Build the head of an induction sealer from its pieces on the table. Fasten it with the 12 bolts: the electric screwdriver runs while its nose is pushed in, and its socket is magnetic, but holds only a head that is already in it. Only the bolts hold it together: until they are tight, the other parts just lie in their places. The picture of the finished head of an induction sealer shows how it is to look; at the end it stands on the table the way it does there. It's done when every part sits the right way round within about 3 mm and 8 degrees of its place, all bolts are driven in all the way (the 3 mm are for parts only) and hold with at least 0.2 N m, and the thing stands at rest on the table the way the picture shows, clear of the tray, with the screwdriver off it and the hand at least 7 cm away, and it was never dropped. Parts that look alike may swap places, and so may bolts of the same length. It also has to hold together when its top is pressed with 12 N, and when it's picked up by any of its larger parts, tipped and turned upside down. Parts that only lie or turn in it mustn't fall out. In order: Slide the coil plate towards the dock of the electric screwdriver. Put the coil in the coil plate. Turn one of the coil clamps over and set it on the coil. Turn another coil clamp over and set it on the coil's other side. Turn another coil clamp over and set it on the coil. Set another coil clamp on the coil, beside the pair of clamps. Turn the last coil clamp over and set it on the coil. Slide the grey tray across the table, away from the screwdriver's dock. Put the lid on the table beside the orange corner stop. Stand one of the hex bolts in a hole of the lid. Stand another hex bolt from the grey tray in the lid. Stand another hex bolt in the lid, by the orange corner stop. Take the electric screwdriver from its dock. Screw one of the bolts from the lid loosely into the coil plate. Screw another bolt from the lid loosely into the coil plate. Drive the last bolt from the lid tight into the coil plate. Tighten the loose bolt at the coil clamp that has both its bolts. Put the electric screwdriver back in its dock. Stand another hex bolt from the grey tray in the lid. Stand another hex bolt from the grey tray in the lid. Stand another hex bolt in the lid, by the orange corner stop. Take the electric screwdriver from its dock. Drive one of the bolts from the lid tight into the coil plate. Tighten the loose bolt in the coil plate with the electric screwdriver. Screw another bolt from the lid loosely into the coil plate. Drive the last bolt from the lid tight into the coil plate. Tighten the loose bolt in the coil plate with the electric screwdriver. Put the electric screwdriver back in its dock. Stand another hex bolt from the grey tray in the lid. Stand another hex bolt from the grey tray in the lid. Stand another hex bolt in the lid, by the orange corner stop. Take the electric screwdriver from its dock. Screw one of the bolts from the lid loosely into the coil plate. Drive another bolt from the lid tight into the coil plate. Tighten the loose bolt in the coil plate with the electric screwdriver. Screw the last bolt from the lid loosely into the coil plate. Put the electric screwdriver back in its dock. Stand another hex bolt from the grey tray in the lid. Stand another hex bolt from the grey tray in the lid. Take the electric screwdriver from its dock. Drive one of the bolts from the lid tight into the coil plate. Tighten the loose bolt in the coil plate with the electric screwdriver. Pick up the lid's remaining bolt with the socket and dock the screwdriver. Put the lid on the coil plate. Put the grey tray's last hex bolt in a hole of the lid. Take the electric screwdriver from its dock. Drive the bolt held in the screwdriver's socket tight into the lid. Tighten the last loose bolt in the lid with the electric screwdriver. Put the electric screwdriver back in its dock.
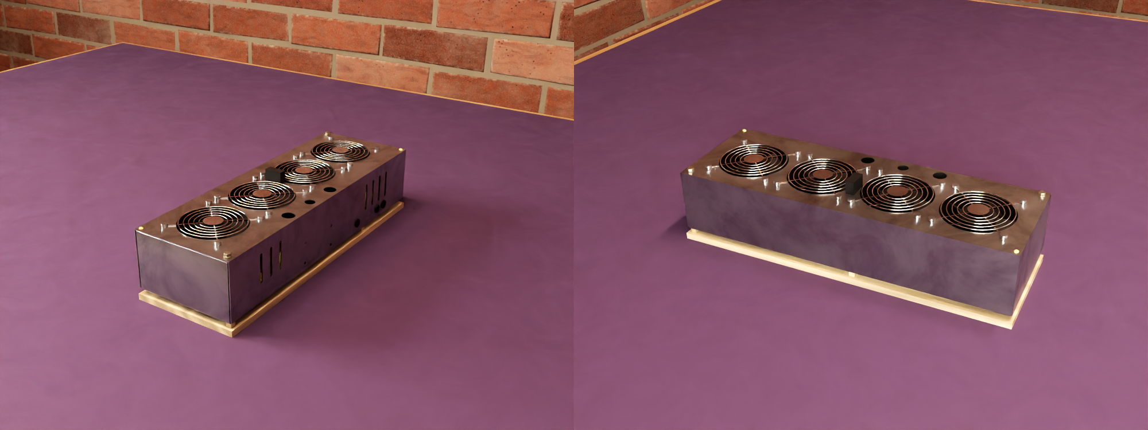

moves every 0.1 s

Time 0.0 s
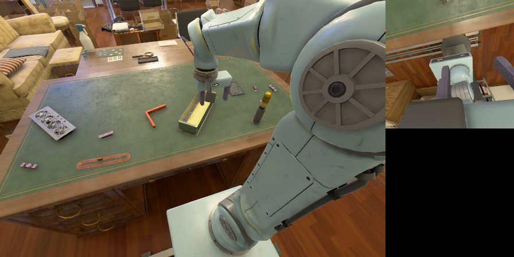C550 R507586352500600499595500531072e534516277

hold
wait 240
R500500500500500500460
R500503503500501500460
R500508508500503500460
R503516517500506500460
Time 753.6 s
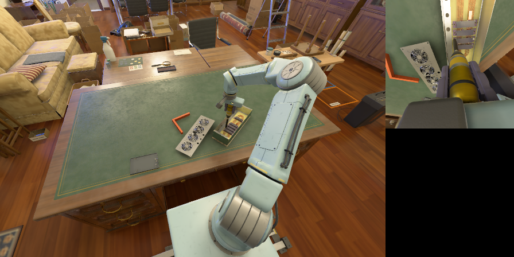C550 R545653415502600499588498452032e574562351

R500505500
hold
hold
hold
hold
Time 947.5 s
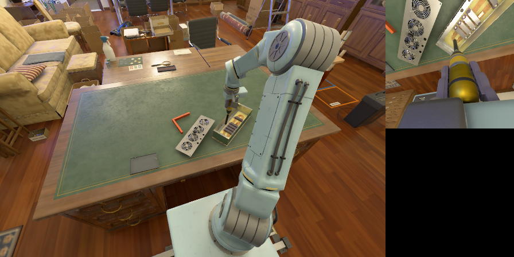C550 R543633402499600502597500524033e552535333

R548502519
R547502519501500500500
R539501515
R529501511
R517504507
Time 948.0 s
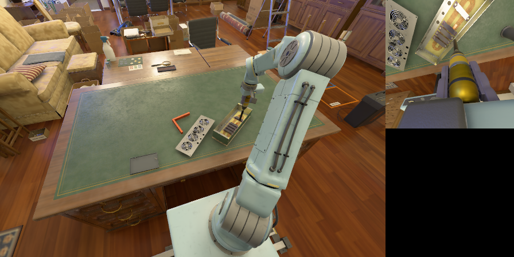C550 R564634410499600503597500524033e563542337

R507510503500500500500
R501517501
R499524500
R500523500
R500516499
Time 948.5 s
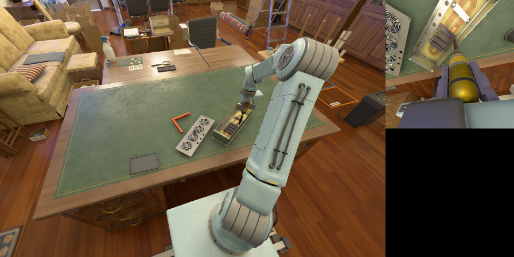C550 R565645410499600503597501524033e565547341

R500508499
hold
hold
hold
hold
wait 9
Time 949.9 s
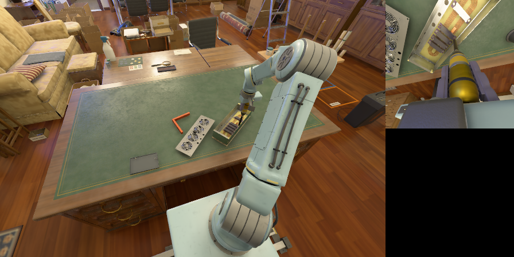C550 R565646410499600503597501524033e565548342

hold
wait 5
R500501500
R499504501
R499505501
R500504501
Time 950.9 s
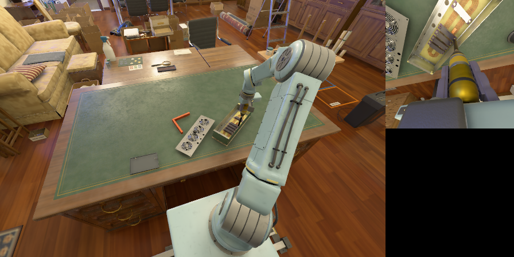C550 R564648411499600503597501524033e565548343

R500503501
R500503501
R500502500
R500501500
R500501500
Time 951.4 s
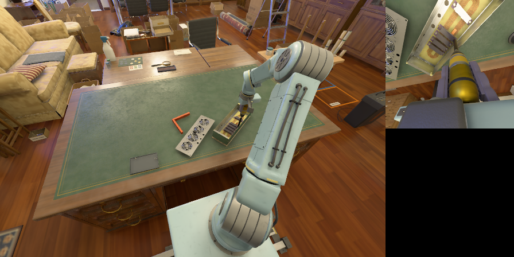C550 R564649411499600503597501524033e565549344

R500501500
hold
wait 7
R500500500
R500501499
R501502499
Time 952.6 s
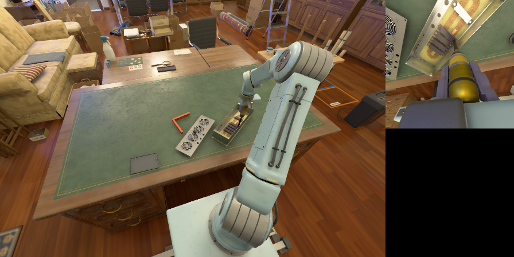C550 R564651411499600503597501524033e565550344

R501502500
R500502501
R500503500
R499504500
R500504500
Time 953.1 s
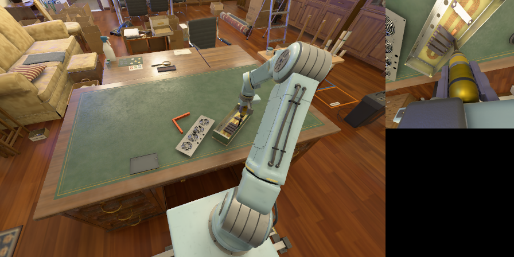C550 R564651411499600503597500524033e565550345

R500504500
R500504500
hold
hold
hold
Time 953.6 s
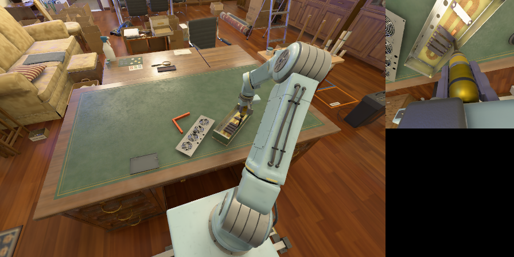C550 R565652411500600503597500524033e565550345

hold
hold
hold
hold
hold
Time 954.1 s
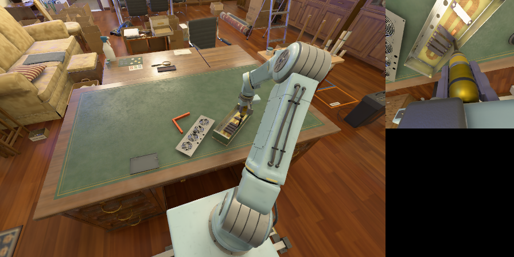C550 R565652411500600503597500524033e565550345

hold
hold
hold
hold
hold
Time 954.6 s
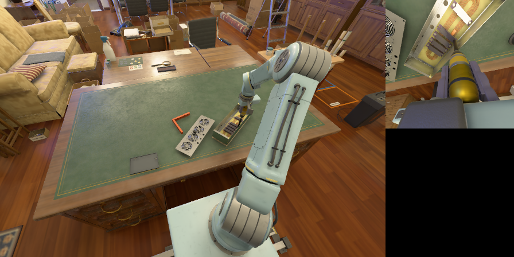C550 R565651411500600503597500524033e565550345

R499503499
R498503499
R497503499
hold
hold
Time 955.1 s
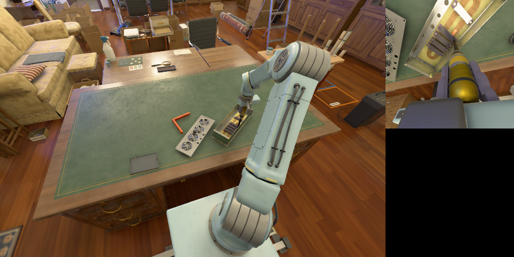C550 R564652411500600503597499524033e565550345

hold
R500503499
hold
R500503499
R500503500
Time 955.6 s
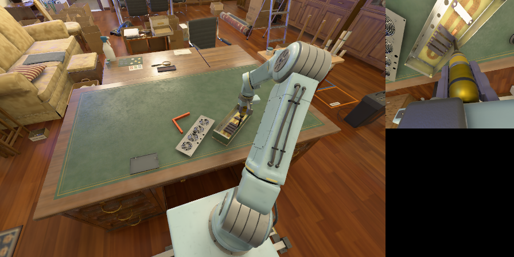C550 R564652411499600503597500524033e565550345

hold
hold
hold
hold
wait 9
R500504500
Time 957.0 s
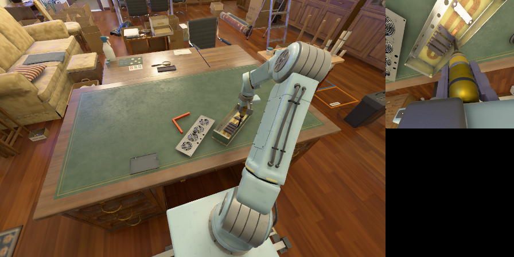C550 R564652411499600503597500524033e565550345

hold
hold
R499504501
hold
R499503500
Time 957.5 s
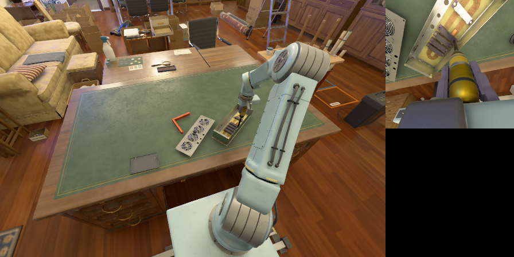C550 R564652411500600502597500524033e565551346

R500503499
hold
R501503500
hold
R500503500
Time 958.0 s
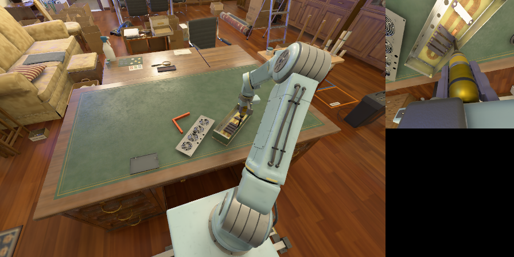C550 R564652411499600503597500524033e565550345

R499503500
hold
R499503500
R499503500
hold
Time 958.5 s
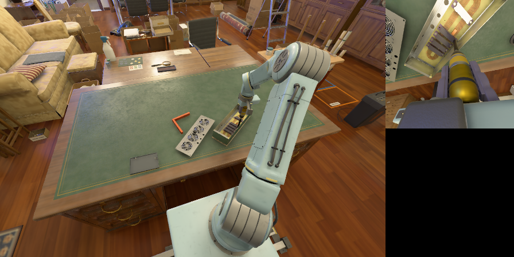C550 R564652411500600503597500524033e565550345

hold
hold
hold
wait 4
R500500500
R501497500e506501498
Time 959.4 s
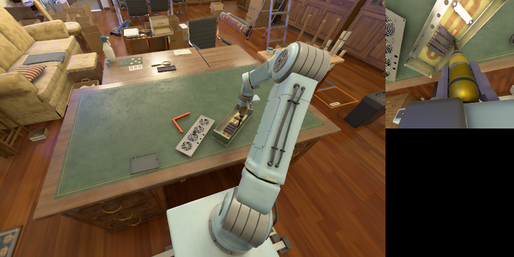C550 R564652411500600503597500524033e565550345

R501496500
R501494499
R500494499
R500497499
hold
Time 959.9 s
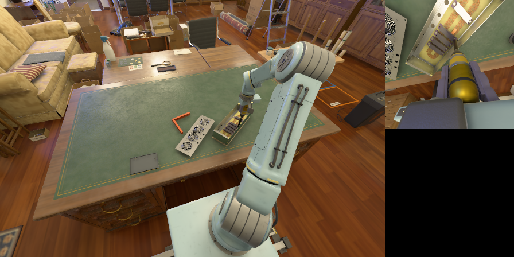C550 R564650411499600503597501524033e566550344

hold
hold
R500497500
R500491500
R500482500
R500473500
